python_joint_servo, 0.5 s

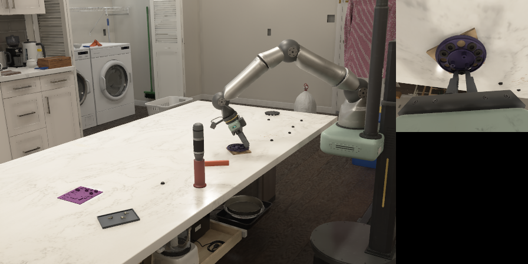R joints -44 54 0 76 7 79 11, 398 383 32, -43 -25 -87, 50 -87 0, 16. Torso joints 443. Base. Camera -461 1952 604, 56 -78 -28, -82 -57 -3
arm.servo_j([-0.769, 0.942, -0.002, 1.320, 0.126, 1.387, 0.191])
arm.gripper.move(0.016)
torso.move(0.443)
base.move(0.000, 0.000, 0.000)

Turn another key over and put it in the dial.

arm.servo_j([-0.770, 0.940, -0.002, 1.322, 0.126, 1.387, 0.192])
arm.gripper.move(0.031)
